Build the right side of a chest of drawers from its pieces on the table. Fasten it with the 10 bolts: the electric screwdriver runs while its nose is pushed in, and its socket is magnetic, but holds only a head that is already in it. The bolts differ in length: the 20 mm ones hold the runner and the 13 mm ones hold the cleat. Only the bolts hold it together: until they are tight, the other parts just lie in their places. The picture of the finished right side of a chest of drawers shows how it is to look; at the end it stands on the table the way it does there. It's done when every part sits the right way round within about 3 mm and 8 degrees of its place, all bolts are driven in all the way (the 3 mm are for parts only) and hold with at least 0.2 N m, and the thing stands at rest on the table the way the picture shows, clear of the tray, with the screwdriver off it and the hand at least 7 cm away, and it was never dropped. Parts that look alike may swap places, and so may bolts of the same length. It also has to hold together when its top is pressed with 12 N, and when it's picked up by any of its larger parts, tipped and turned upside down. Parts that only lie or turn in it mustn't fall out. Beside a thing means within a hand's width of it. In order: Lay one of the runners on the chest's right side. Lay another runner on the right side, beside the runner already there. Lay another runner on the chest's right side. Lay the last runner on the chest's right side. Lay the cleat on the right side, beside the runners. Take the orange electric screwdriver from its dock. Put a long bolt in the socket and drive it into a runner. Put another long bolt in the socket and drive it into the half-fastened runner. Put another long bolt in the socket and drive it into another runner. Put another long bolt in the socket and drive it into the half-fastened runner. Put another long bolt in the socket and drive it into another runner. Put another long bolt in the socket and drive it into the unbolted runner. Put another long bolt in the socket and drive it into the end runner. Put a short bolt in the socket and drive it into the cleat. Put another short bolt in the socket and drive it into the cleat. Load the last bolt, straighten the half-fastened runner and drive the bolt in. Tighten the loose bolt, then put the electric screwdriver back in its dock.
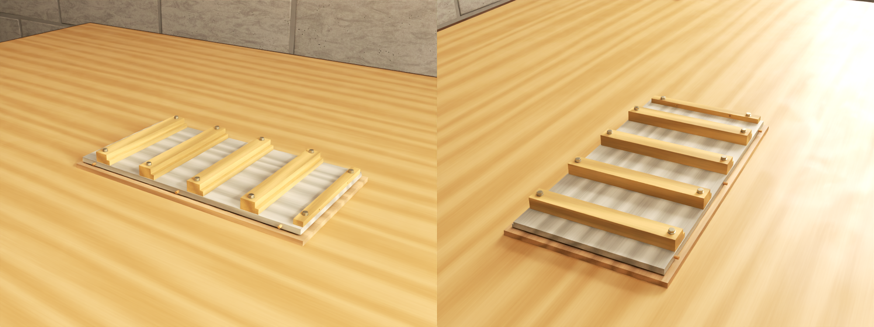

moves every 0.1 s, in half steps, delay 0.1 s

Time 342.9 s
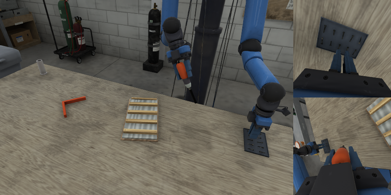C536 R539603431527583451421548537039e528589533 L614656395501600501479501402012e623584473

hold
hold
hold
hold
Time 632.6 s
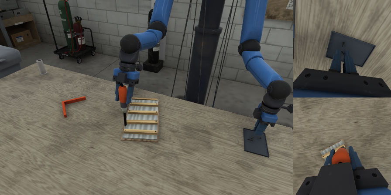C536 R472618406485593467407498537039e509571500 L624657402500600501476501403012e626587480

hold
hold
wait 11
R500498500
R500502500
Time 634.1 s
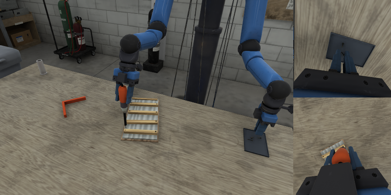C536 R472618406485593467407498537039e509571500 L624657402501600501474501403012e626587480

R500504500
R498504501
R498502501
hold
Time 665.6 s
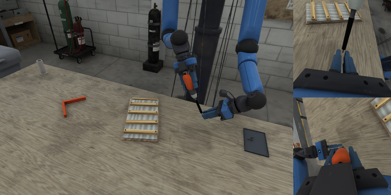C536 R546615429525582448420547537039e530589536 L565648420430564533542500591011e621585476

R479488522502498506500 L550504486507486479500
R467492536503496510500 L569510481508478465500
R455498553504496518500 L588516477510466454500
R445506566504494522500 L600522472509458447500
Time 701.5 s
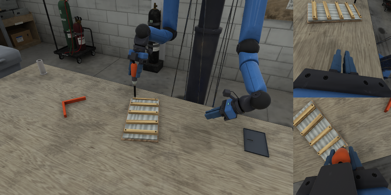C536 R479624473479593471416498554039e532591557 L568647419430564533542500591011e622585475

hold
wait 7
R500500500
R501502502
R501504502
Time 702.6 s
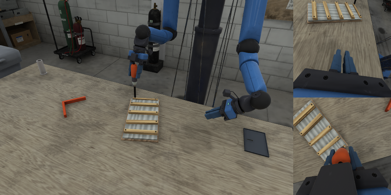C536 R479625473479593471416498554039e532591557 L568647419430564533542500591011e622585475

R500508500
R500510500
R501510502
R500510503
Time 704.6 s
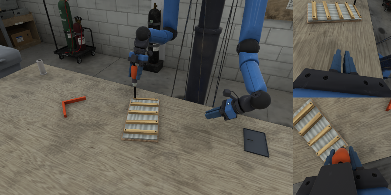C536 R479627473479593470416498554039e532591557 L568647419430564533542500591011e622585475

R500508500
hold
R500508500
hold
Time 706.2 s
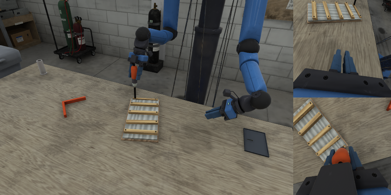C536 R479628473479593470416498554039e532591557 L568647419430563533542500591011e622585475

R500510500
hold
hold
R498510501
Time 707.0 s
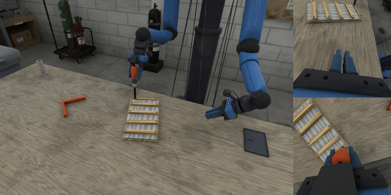C536 R479628473479593470416498554039e532591557 L568647419430563533542500591011e622585475

hold
R500510500
hold
hold
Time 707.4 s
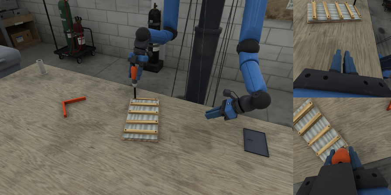C536 R479628473479593470416498554039e532591557 L568647419430563533542500591011e622585475

hold
hold
hold
hold
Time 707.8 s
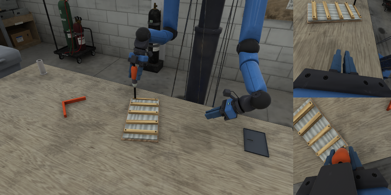C536 R479628473479593470416498554039e532591557 L568647419430563533542500591011e622585475

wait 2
R498508501
hold
R500504500
R500502500
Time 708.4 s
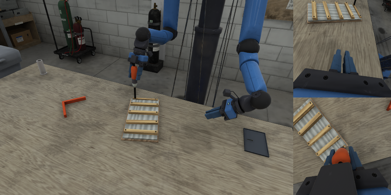C536 R479628473479593470416498554039e532591557 L568647419430563533542500591011e622585475

R500502500
R500502500
hold
hold
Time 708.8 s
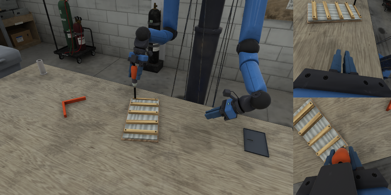C536 R479627473479593471416498554039e532591557 L568647419430564533542500591011e622585475

hold
hold
hold
hold
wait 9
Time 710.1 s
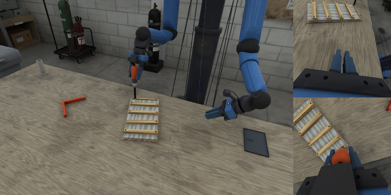C536 R479627473479593471416498554039e532591557 L568647419430564533542500591011e622585475

hold
hold
hold
hold
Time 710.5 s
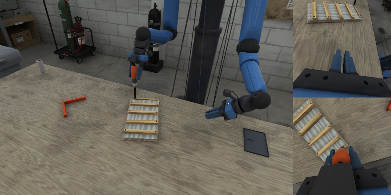C536 R479627473479593471416498554039e532591557 L568647419430564533542500591011e622585475

hold
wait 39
R498502501
R497502502499500498500
R491502505496500495500
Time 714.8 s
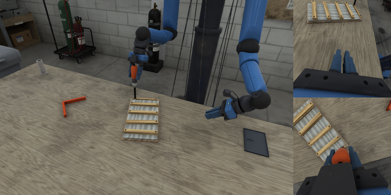C536 R479627473479593470416498554039e532591557 L568647419430564533542500591011e622585475

R485502507493500488500
R479504509491500482500
R474506513489500476500
R471508515486500473500
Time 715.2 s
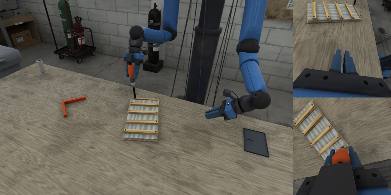C536 R475627475490593465416511553039e532591556 L568647419430564533542500591011e622585475

R467510516488502471500
R467510516488502471500
R470510513489500476500
R474506513491500482500
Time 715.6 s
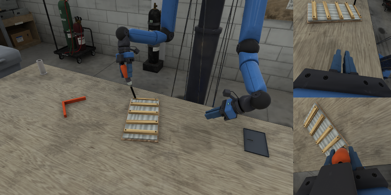C536 R468629479511589455421535551039e527591551 L568647419430564533542500591011e622585475

R480498510493502488500
R491490505497504492500
R502480496503508495500
R515476480511518494500
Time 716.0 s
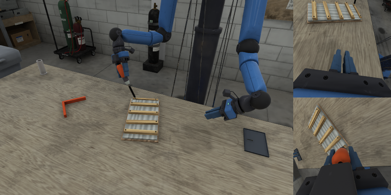C536 R464629480518586452426544551039e522591549 L568647419430564533542500591011e622585475

R529476462519530492500
R541480445528544491500
R551484432533554490500
R557488427534562491500
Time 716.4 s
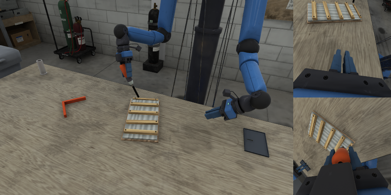C536 R471624471511593464446536576039e522590546 L568647419430564533542500591011e622585475

R557490427533566494500
R556488428532568498500
R554488427530568502500
R556486426529570508500
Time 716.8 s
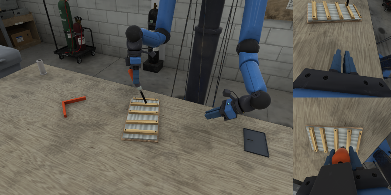C536 R484622454500599487493513599039e518588533 L568647419430564533542500591011e622585475

R557484427525570513500
R559484426522568516500
R559486426521568517500
R559486429519566521500
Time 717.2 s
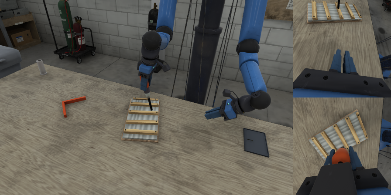C536 R496620437488599511544496590039e519580511 L568647419430564533542500591011e622585475

R552486434516558523500
R544490445512548519500
R530496464508534514500
R516502482505520509500
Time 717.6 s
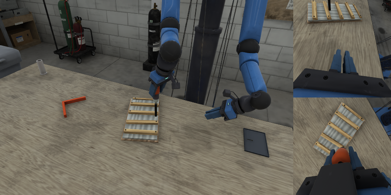C536 R507618424480594530577496564039e524564489 L568647419430564533542500591011e622585475

R506504495
R502502499500502500500
hold
hold
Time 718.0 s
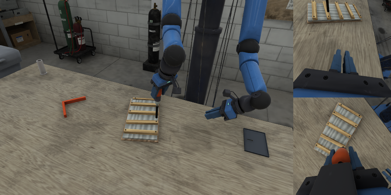C536 R508619422480592532581497559039e525558483 L568647419430564533542500591011e622585475

hold
R501498502
hold
hold
hold
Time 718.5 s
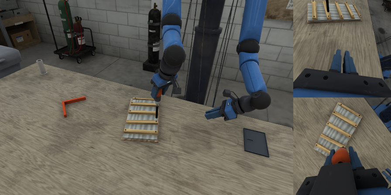C536 R508619422480593532581497559039e525559483 L568647419430564533542500591011e622585475

hold
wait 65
R500502500
R500506500
R500512500
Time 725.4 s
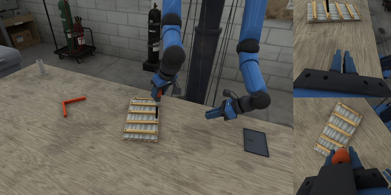C536 R508620422480592532581497559039e525558483 L568647419430564533542500591011e622585475

R500516500
R501514502
R503512500
R501510502
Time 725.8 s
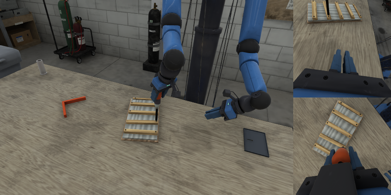C536 R508623422480592532581497559039e525558483 L568647419430564533542500591011e622585475

R501506502
R501506502
R500508500
R500512500
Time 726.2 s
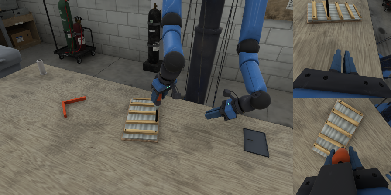C536 R508625422479592532581498559039e525557482 L568647419430564533542500591011e622585475

R500510500
R501512502
hold
R498510501
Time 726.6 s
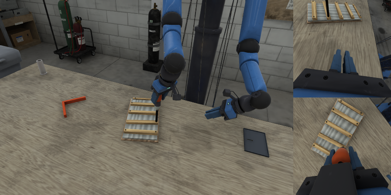C536 R509626422479592532581498559039e525556482 L568647419430564533542500591011e622585475

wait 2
R500508500
R500506500
R500502500
R500502500
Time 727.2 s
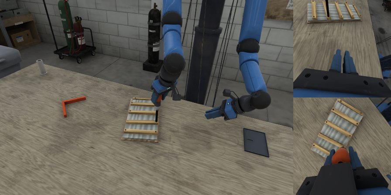C536 R509626422479592532581498559039e525556481 L568647419430564533542500591011e622585475

R500502500
hold
R500502500
hold
hold
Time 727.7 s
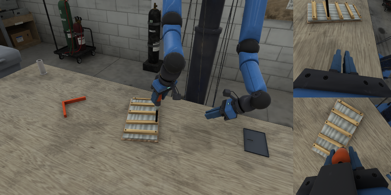C536 R509625422479592532581497559039e525556482 L568647419430564533542500591011e622585475

hold
hold
hold
hold
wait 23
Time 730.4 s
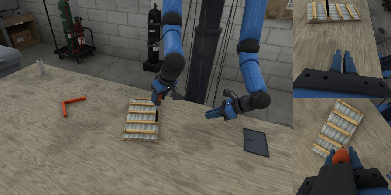C536 R509625422479592532581497559039e525556482 L568647419430564533542500591011e622585475

hold
hold
hold
hold
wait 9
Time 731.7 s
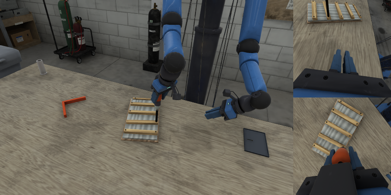C536 R509625422479592532581497559039e525556482 L568647419430564533542500591011e622585475

hold
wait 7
R500504500500498500500
R498504501500494500500
R498504501499486498500
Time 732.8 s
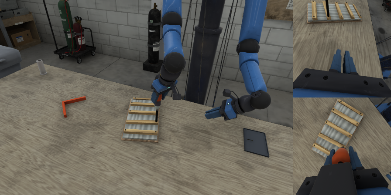C536 R509625422479592532580497559039e525556482 L568647419430564533542500591011e622585475

R498504501499478498500
R500504500498472501500
R500504500500470500500
R497504500500470500500
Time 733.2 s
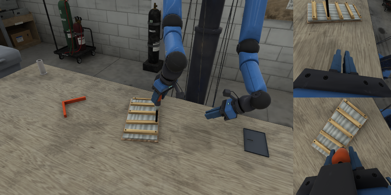C536 R508625422474592529570497571039e527560485 L568647419430564533542500591011e622585475

R497504500500468500500
R500504500500468500500
R500502500498468501500
R500504500499468498500
